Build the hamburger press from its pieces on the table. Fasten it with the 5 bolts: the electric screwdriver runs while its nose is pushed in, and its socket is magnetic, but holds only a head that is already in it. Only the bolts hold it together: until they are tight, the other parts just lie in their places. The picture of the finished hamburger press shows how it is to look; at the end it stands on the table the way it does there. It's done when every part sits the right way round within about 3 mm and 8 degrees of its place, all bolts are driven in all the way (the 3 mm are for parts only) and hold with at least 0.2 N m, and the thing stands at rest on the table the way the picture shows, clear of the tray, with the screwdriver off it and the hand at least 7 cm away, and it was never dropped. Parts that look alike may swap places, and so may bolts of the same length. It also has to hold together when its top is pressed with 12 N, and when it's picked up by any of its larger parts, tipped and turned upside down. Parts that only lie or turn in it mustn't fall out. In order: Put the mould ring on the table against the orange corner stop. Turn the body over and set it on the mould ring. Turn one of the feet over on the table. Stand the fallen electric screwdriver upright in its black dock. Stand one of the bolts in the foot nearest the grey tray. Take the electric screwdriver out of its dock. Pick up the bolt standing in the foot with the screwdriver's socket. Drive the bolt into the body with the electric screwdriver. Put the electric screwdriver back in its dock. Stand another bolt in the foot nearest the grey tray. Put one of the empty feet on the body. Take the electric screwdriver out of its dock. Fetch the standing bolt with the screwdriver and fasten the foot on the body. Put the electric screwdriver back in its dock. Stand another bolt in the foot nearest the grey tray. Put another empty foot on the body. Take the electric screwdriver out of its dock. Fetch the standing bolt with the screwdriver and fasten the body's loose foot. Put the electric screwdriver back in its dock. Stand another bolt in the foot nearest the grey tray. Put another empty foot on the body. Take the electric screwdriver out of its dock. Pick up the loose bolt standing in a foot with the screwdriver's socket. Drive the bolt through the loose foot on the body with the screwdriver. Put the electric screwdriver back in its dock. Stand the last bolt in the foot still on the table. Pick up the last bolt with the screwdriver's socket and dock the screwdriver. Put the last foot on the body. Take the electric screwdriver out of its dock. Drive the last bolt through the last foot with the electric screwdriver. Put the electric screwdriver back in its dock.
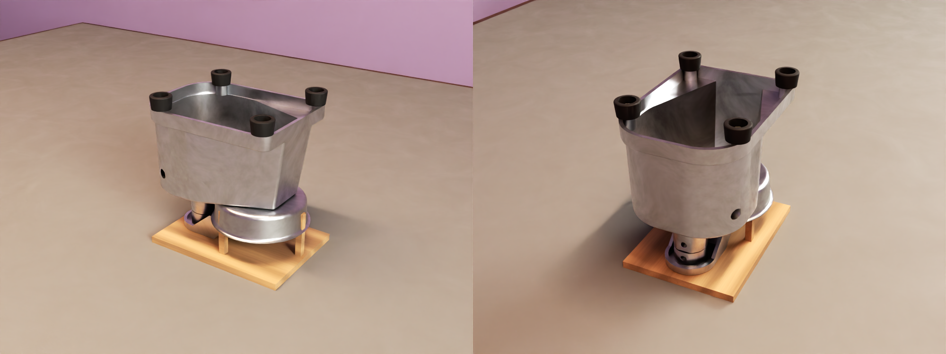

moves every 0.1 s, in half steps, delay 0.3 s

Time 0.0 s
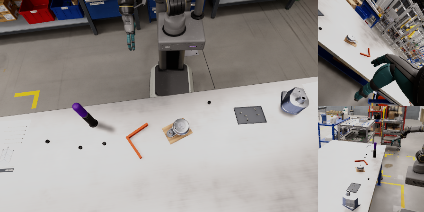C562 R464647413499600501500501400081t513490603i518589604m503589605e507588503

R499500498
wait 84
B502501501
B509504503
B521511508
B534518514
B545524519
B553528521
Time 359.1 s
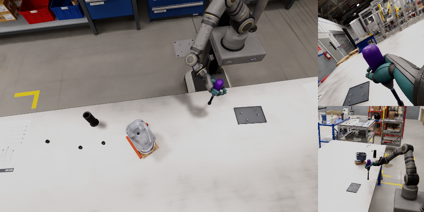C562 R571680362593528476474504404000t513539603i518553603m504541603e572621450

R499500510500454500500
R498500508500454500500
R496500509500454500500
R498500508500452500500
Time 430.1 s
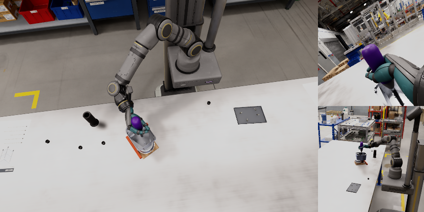C562 R482666310590525464463502407000t514539603i518553604m504541603e497622404

Rm500499499
R502500499i500499500
R502496499
R501494497
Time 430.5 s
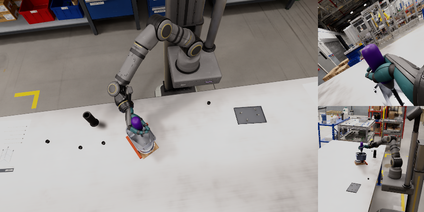C562 R481667310590525464463502407000t514539603i518553604m504541603e497623403

Rm500498500
hold
R500500500
hold
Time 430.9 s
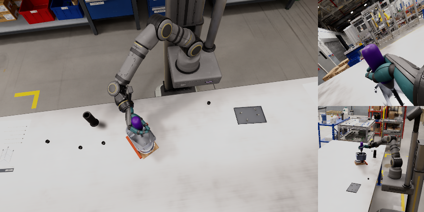C562 R482666310590525464463502407000t514539603i518553604m504541603e497622404

hold
hold
Rt498504498
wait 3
R500498500
R502494499503500501500
R502492499
Rt499504499
hold
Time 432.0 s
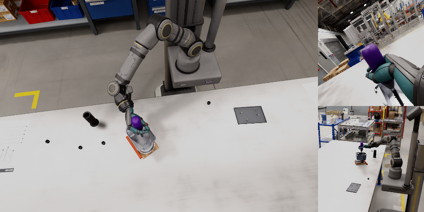C562 R482666310590525464463502407000t513539602i518553604m504541604e497622404

hold
R500498500
hold
hold
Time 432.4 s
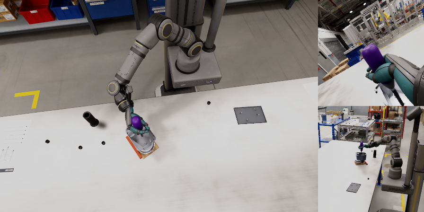C562 R482665310590525465463503407000t513539603i518553604m504541604e498622404

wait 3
R500498500
R496498500
R489498501500500500500
R488500499
R491500500
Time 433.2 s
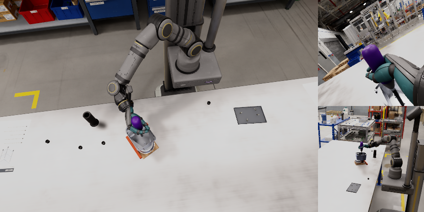C562 R482665310590525465463503407000t513539603i518553604m504541604e497622404

hold
hold
R500500500
hold
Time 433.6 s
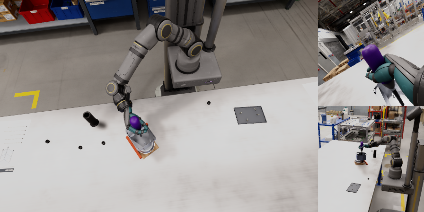C562 R480666310590525465463503407000t513539603i518553604m504541604e497623403

R500502500
R500502500
R500502500
R500502500
R500504500
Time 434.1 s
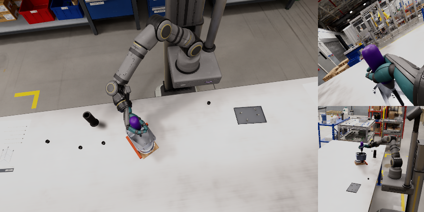C562 R480666310590525465463503407000t513539603i518553604m504541604e496623403

R500498500
hold
hold
hold
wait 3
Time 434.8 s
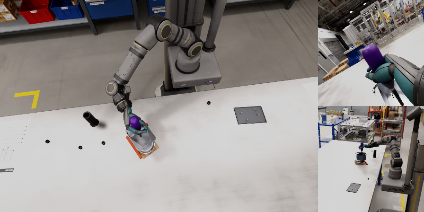C562 R480666311590525465463503407000t513539603i518553604m504541604e496623403

R500494500
R499488498
R499480498
R499474498
R502472499
R502474499
R502482499
